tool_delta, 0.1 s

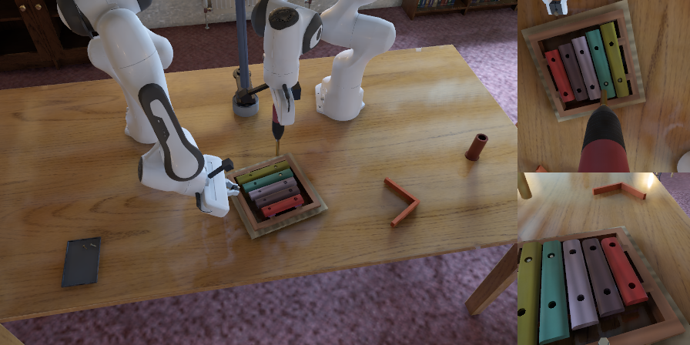R -72 1031 796, 86 49 14, 16 0 -99, 2. L 57 812 899, 0 100 0, -17 0 99, 35. Camera 1137, 0 77 64, 100 0 0

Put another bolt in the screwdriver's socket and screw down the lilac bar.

R478495453501524501498 L540489490500500500490
